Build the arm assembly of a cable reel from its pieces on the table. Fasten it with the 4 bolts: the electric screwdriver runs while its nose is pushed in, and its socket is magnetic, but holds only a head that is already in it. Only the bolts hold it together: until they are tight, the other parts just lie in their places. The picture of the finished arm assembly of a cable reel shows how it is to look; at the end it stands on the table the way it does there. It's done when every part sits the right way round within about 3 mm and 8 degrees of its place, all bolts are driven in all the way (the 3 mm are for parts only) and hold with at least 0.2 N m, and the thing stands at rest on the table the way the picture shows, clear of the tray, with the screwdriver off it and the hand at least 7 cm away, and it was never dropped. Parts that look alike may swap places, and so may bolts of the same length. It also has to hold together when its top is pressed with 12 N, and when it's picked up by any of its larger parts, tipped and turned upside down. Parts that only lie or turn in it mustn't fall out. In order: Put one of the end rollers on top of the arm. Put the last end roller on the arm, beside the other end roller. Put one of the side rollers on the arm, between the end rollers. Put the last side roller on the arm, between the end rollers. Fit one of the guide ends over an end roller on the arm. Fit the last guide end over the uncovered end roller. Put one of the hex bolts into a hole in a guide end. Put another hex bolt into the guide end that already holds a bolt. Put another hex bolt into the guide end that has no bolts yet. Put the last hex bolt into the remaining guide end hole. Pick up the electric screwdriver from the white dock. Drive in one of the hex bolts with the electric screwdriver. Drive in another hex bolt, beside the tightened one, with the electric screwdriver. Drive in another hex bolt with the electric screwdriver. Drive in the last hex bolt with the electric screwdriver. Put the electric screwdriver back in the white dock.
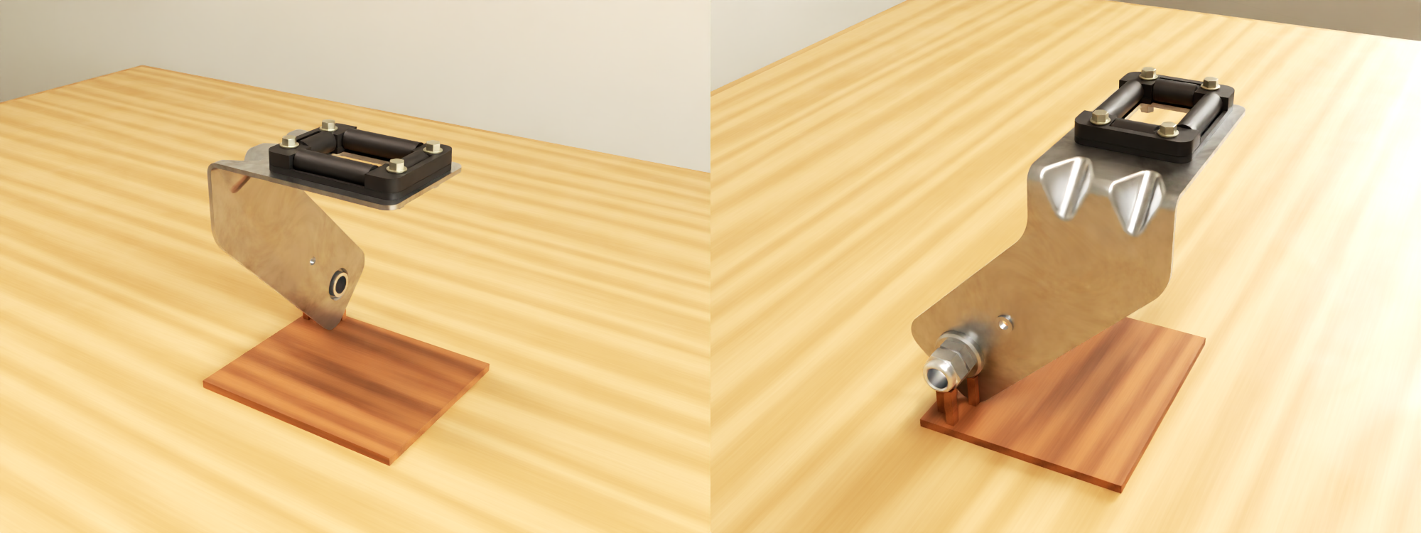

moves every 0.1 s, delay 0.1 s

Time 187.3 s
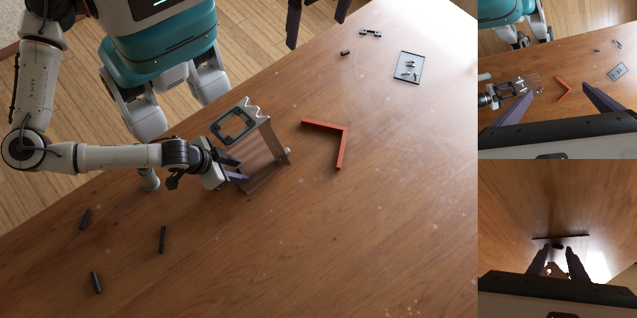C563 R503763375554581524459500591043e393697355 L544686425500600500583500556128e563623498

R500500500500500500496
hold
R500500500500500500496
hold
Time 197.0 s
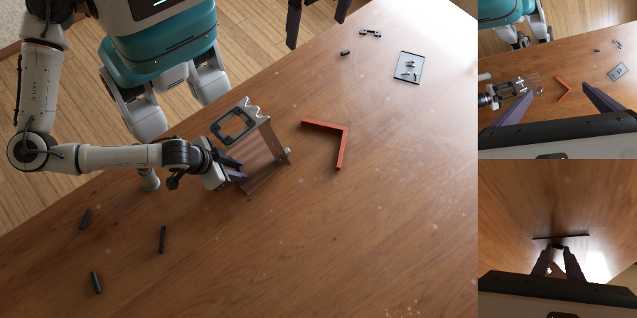C563 R504763375553581524459499591031e392703358 L544686425500600500583500556128e563623498

R497495499
R494490498
R491485496
R488480493
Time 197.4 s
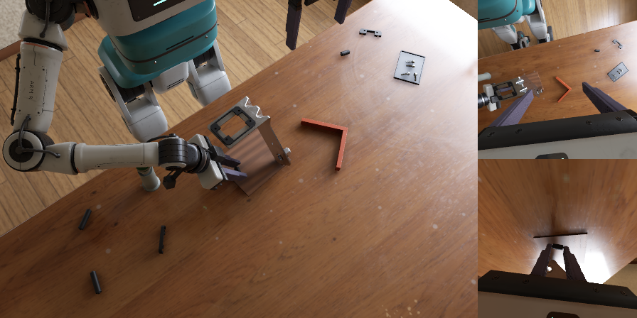C563 R502761375553581524459500591031e391702357 L544686425500600500583500556128e563623498

R486477492
R486474489
R487474485
R490474483
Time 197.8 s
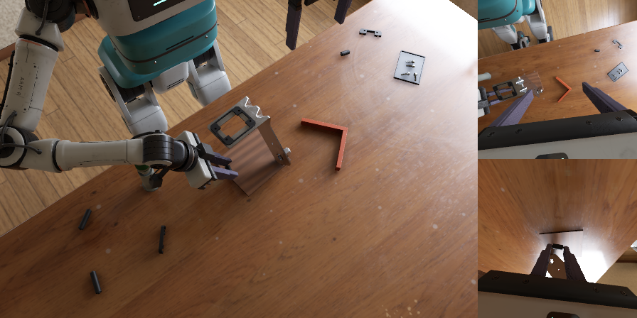C563 R496749370553581524459500591031e385697356 L544686425500600500583500556128e563623498

R491473482
R492473483499499502500
R493473486498498504500
R495473491496498507500
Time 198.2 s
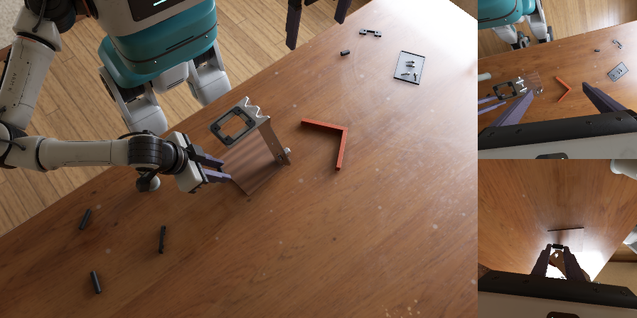C563 R492737363552582524458500591031e382691355 L544686425500600500583500556128e563623498

R495474497494496511500
R495474501492495513500
R495474503492495514500
R495474503493495514500
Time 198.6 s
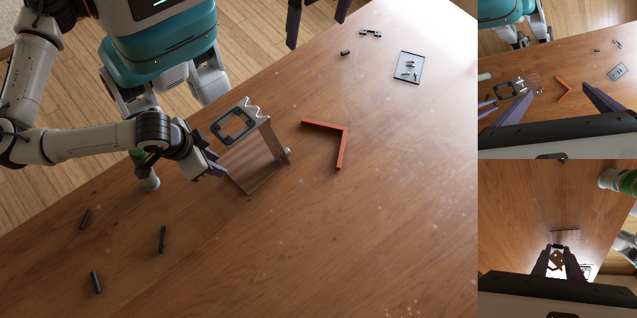C563 R490726361536591518453501588031e390683351 L544686425500600500583500556128e563623498

R496474504493494514500
R498478509494493514500
R501483515495493513500
R504490521497493511500e534481503
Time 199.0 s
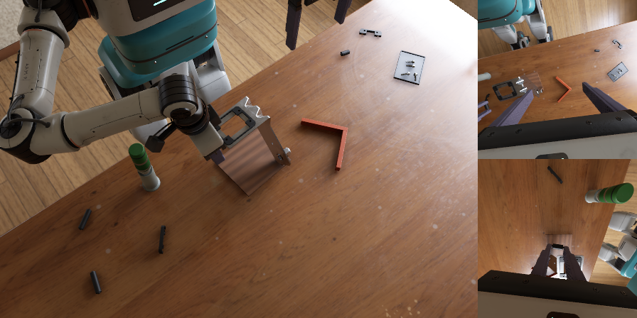C563 R488715365515598512444499583031e404672349 L544686425500600500583500556128e563622498

R506496526498492511500e532477505 Le500501501
R508500528499492510500e532478507
R509502526500493508500e529481509
R507504520500494506500
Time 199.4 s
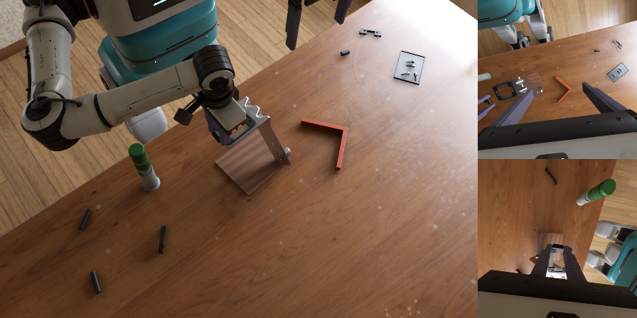C563 R490714374499600509437492577031e419663351 L544686425500600500583500556128e563623498

R504507514500496504500
R503506508
R501506503
R500504500
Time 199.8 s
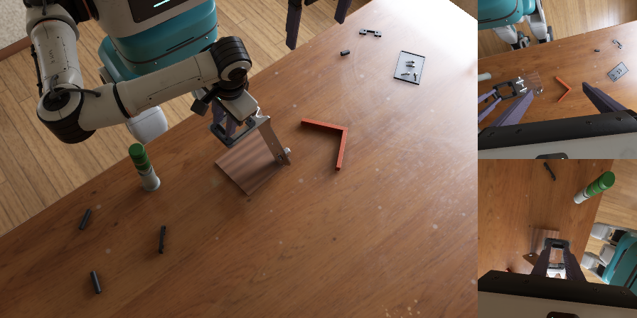C563 R493716381492599509433488573031e427661354 L544686425500600500583500556128e563623498

hold
R500501500
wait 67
R500501500
R499503501500500501500
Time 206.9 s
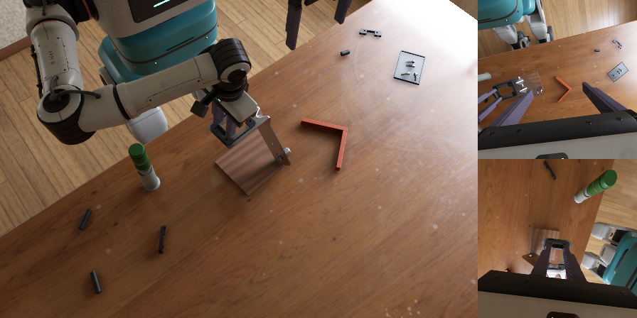C563 R493717381492599509433488573031e426662354 L544686425500600500583500556128e563623498

R499505501
R500505500
R500504500
R500502499
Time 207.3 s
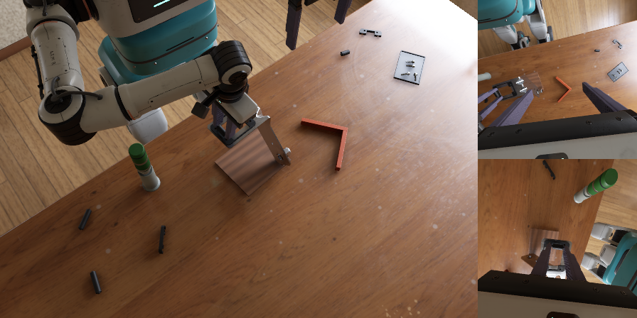C563 R493719381491599509433488573031e427662354 L544686425500600500583500556128e563623498

R501501499498500499500
R501501499496500497500
R500502500495500496500
R500502500495500495500
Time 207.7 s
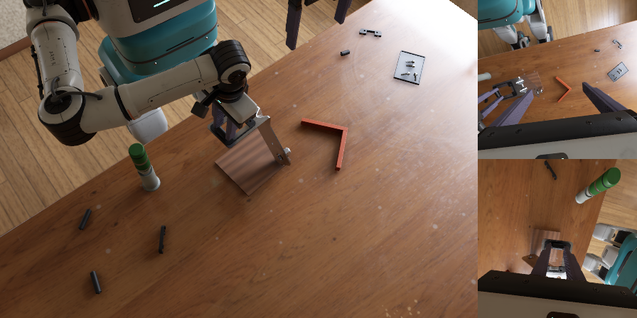C563 R493720381493600506433491573031e426662354 L544686425500600500583500556128e563623498

R500502500496500496500
R500501500498500498500
hold
hold
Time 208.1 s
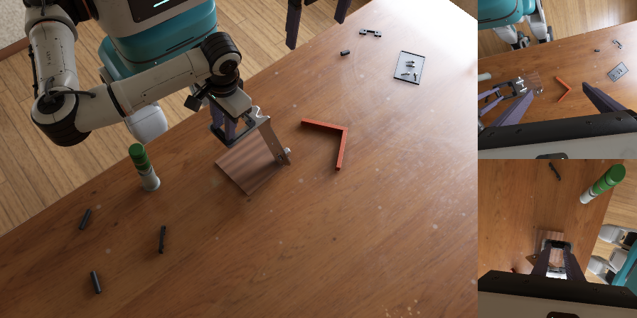C563 R493720381499600500432499574031e424662353 L544686425500600500583500556128e563623498

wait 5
R500501500500500500515
R500501500500500500507
hold
hold
hold
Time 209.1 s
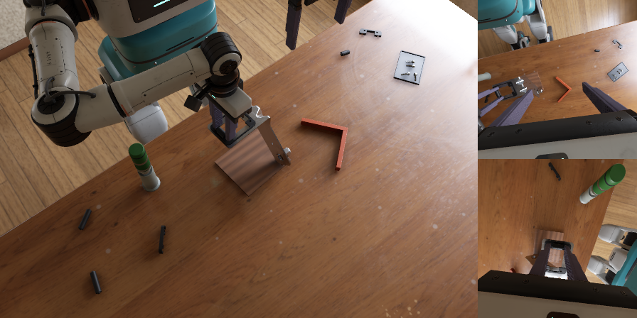C563 R493720381499600500432499574040e424662353 L544686425500600500583500556128e563623498

R500498500
R500494500
R500489499
R500486500
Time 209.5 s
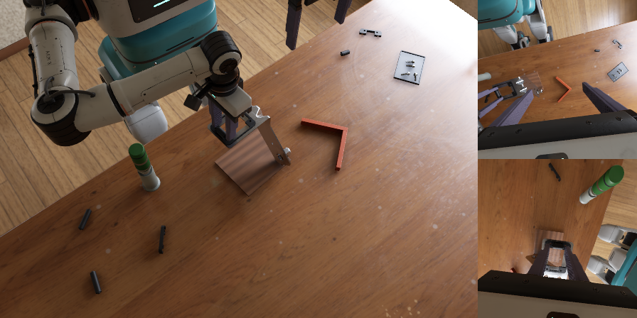C563 R493719381499600500432499574038e424661353 L544686425500600500583500556128e563623498

R500488500
hold
hold
hold
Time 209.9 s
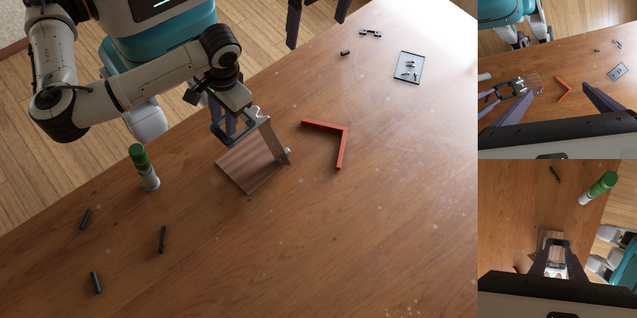C563 R493715381499600500432499574038e424659353 L544686425500600500583500556128e563623498

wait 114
L502500499499500499500
L506500497497501498500e500497504
Re501503499 L511500495496502497500
L515499493494503495500
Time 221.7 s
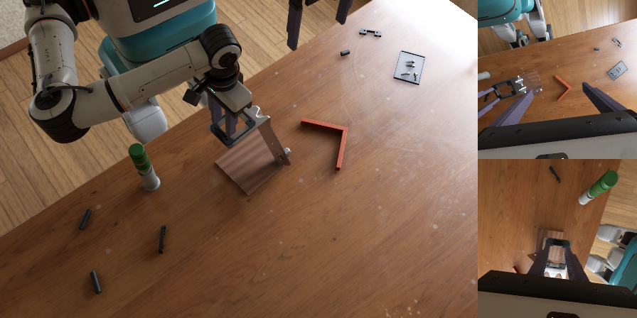C563 R493715381499600500432499574038e424659353 L545686424501600498583500556128e563623499

L519499491493503493500e496499511
L524497489491504491500e494498514
L528494488489506489500e495499516
L532492487488508488500e496499519
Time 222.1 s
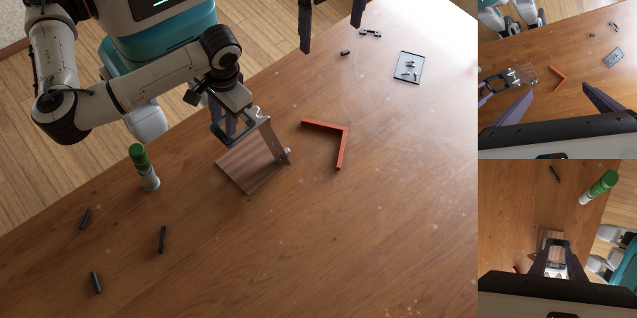C563 R493715381499600500432499574038e424661353 L554685421511599487586497551128e562622503

L535489486488509486500e496500520
L536485486487511483500e496501521
L536481486487512481500e495502523
L536477487487514479500e494504524
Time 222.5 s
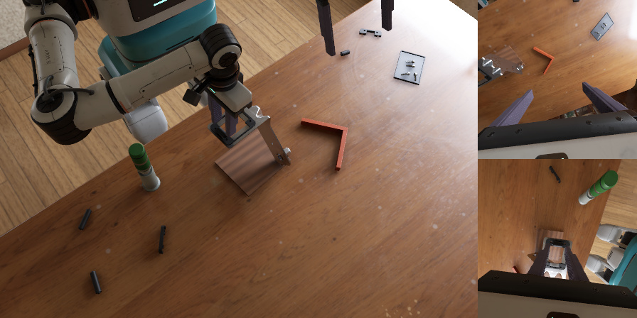C563 R493715381499600500432499574038e424660353 L569681415528590467591487540128e561622512

L534474487488516477500e494506526
L530470488489518475500e494508526
L524467489489519472500e495510527
L516465489490521470500e495513527
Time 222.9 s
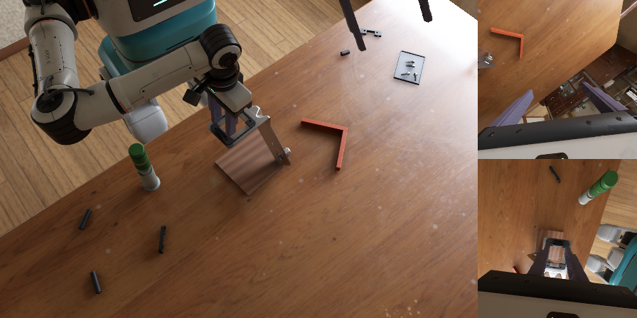C563 R493715381499600500432499574038e424661353 L584669409544569443590461522128e558625523

L506465489491522469500e496516525
L496465490492523467500e496519524
L485466491492524465500e497520523
L476467492492524464500e498521520
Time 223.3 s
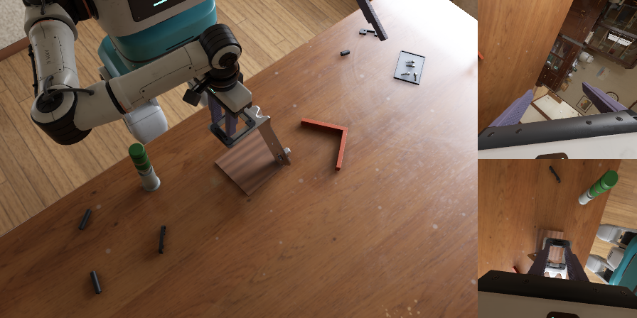C563 R493715381499600500432499574038e424661353 L587654404546537419566425502128e556631534

L471468493491523465500e499521517
L470473496491521467500
L472480500493519471500e499518512
L473488503495518474500
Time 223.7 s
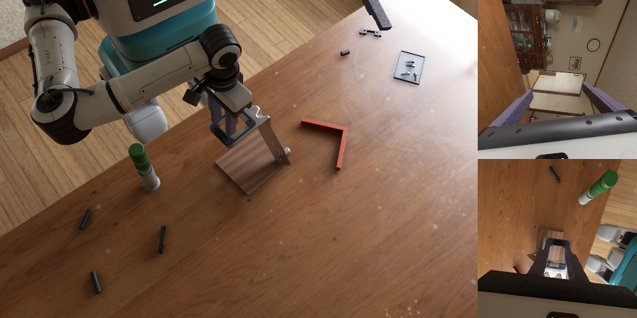C563 R493715381499600500432499574038e424661353 L575640401526506404517402499128e556641542

L475498506497517475500
L476510508500517477500e498513508
L477522510504517478500
L479535513508516478500e499512507
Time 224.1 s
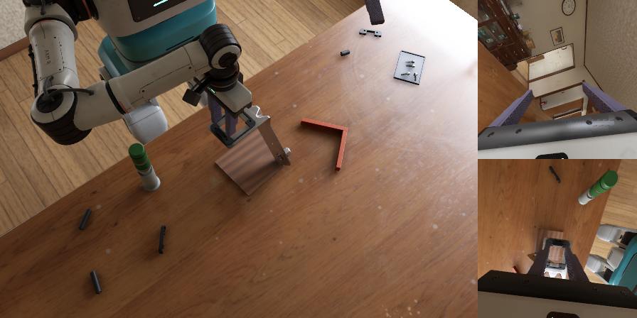C563 R493715381499600500432499574038e424661353 L564639404500496400479402504128e554646546

L482544516510516479500e500514506
L486553518513515480500e500513504
L491561521516514481500e499512504
L495565525518513482500e500511503
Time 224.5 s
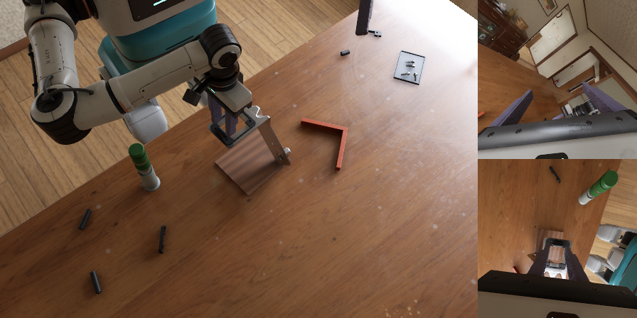C563 R493715381499600500432499574038e424661353 L556658411477515404449414499128e554652549

L501567529520511483500e500510503
L507567533522510484500e501510502
L511567537523509485500e502511501
L515564539523508486500e502511500
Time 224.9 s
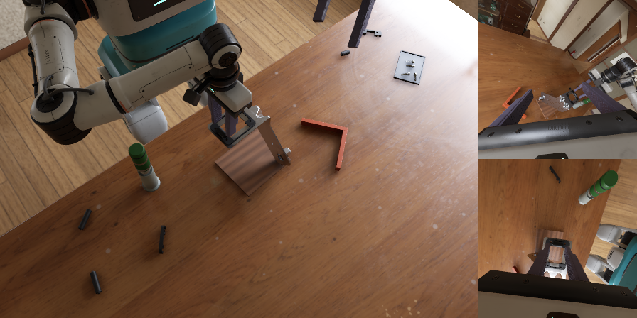C563 R493715381499600500432499574038e424660353 L555683421470544415430430489128e553657550

L519559542523506487500e502510499
L521554543523504488500e502510499
L523546543522503488500e503508499
L523541544522503489500e503509498
